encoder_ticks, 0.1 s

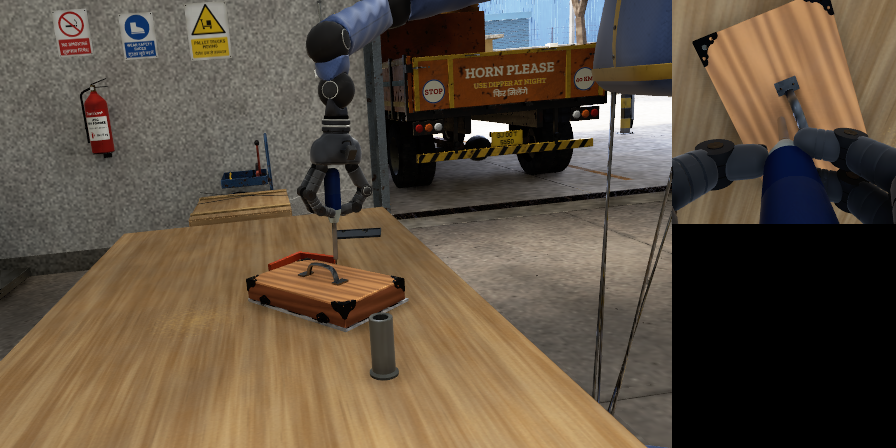R joints 83 13 -103 91 -72 -12 138, 749 84 955, 8 4 -100, 87 49 9, 18, tips 0 -21 157, 15 16 159, -15 22 159. Torso joints 899. Base. Camera 542 1304 1222, 16 -96 -23, -99 -15 -8
2990,2200,876,3086,1226,1913,3615,18,0,-21,157,15,16,159,-15,22,159,899,0,0,2048

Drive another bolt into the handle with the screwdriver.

3010,2147,841,3048,1232,1945,3614,3,0,-8,151,15,11,158,-15,4,149,896,0,0,2048
